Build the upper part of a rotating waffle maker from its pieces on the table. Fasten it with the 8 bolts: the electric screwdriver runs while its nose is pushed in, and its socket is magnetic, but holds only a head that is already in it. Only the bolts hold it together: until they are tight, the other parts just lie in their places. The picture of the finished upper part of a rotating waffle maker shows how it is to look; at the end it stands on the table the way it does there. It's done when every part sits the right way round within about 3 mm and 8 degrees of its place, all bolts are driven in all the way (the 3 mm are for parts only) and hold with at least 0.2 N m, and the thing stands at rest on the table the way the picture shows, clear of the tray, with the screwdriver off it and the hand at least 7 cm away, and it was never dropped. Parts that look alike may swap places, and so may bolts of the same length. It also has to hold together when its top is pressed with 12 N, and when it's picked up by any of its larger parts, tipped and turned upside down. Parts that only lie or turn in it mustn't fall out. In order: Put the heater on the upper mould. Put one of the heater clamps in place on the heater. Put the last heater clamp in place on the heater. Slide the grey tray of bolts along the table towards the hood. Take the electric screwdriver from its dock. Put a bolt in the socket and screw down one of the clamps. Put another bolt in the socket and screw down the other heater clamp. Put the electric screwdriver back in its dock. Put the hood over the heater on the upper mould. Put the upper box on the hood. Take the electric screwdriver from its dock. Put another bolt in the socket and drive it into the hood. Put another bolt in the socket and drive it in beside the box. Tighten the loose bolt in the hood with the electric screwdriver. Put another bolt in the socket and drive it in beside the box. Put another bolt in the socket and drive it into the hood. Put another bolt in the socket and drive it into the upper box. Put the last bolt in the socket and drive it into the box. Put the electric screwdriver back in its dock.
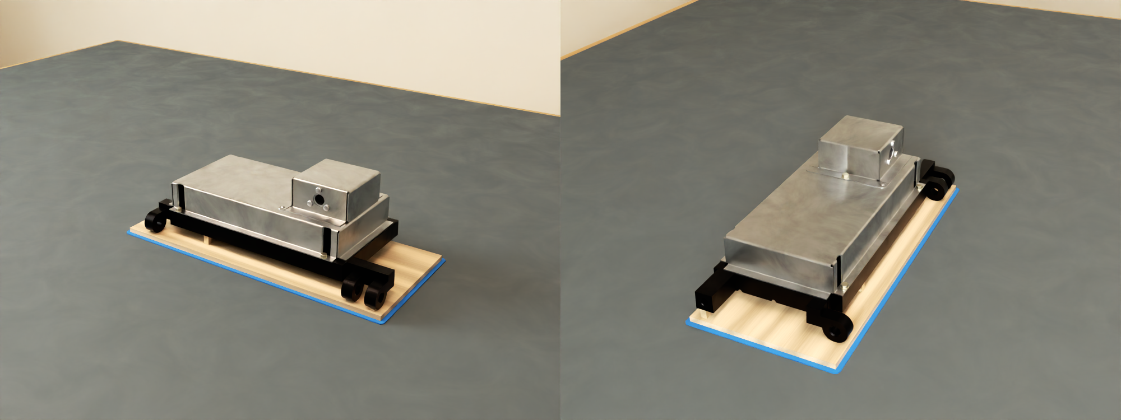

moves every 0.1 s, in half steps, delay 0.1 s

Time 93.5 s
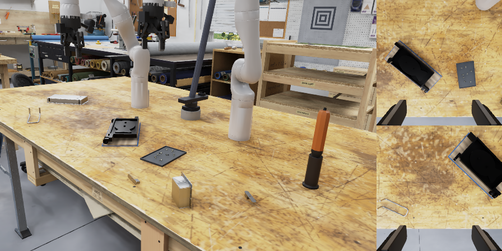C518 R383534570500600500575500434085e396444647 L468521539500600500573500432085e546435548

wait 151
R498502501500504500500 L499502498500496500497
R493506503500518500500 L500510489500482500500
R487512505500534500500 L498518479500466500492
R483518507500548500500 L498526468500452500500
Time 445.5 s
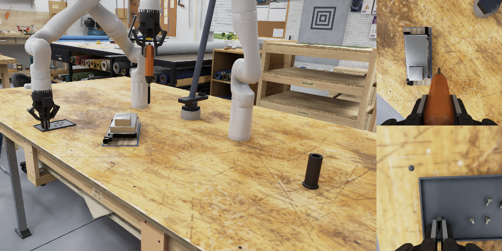C518 R354606556500600500570500572002e390472601 L463526553500600501600500510032e541436544

hold
hold
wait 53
R503498501
R503482501
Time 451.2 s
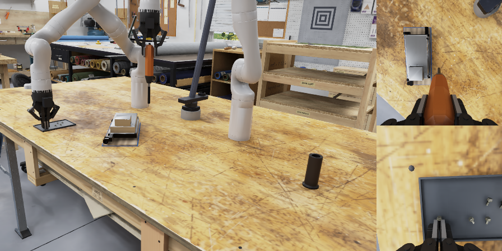C518 R354606556500600501570500572002e390472601 L463526553500600501600500510032e541436544

R506460504
R515434511
R530422526 L500494500
R539416536 L498480501
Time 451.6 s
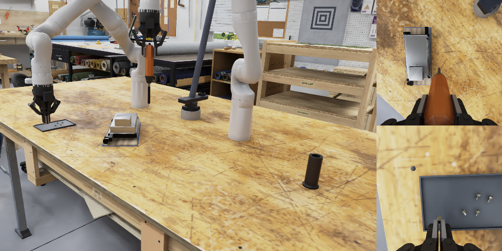C518 R357596558500600500570500572002e396464606 L463526553500600501600500510032e541436544

R541414541 L495468509
R547420545 L481468534
R553422549 L467478557
R556430552501496497500 L456490572
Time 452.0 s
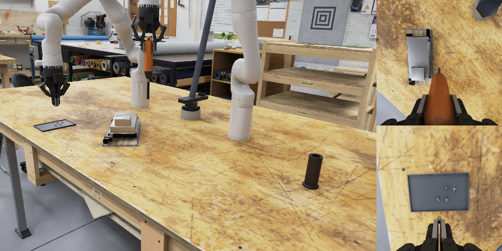C518 R364580566500600500570500572002e404453616 L461521556500600501599500510032e539436544

R559438553499492498500 L451498581
R557452548498484494500 L449500586
R550462542496476491500 L450500583
R541474535495468489500 L450500583
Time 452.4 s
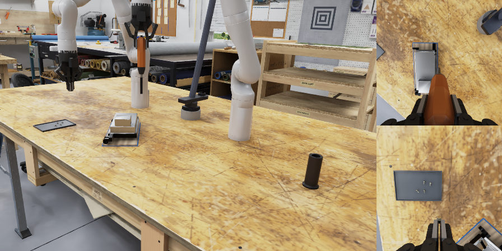C518 R377567576501600499565500576002e414443631 L451520573500600500599500510032e525440545

R536482529491462489500 L450500583
R527490523490462487500 L450500583
R518492518488464488500 L450500583
R516494513489464489500 L452500583
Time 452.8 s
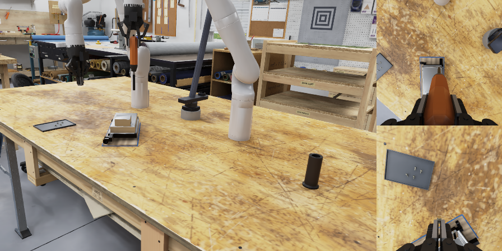C518 R384563583510599495543501590002e415439641 L441521590500600501599500510032e509446552

R515496511487464490500 L453500580
R514500512487464490500 L457502570
R513500510485464491500 L465502558
R512500508485464491500 L476504540
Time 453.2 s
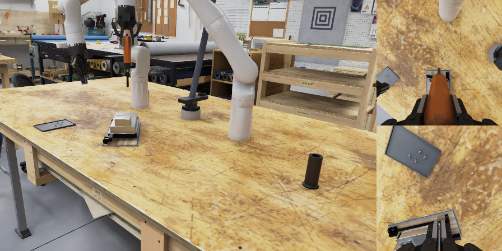C518 R388562586520597489514508599002e411439646 L430521608500600501600500510032e493457567

R510500509484464492500 L485506526
R510502509484466492500e473504518 L492508512
R510502509484466492500 L497504503
R512502508482466492500 L502502499
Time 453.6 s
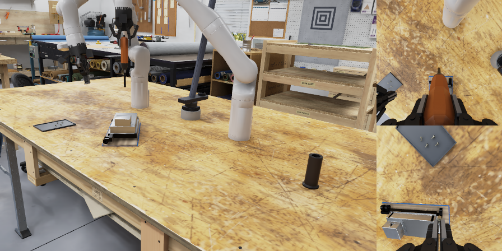C518 R390562587528595485492518598002e408439648 L427523613500600501599500510032e490460569

R510502509480466493500 L502502499
R510502509478466494500
R509502507478464494500 L500500500
R509504507478466494500
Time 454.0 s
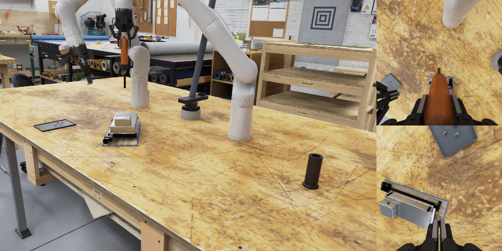C518 R393562589538590480466534588002e402441652 L427524613500600501599500510032e491459569

R510504509475466493500
R510504509474466494500
R510506509474466495500
R511504506472466496500
